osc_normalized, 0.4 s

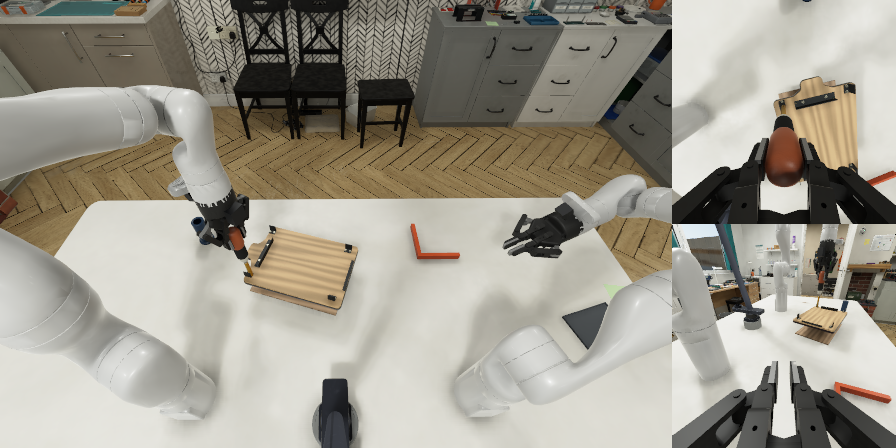R 345 -446 968, -31 92 -23, 95 32 0, 13. L 339 229 1024, 0 -3 -100, 86 -51 2, 34. Camera -84 -1 1581, 63 -1 -77, -1 -100 0

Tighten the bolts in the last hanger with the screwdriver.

[0.000, 0.000, 0.000, 0.000, 0.000, 0.000, 0.70, -0.006, -0.014, -0.048, 0.015, -0.004, 0.000, 1.00]
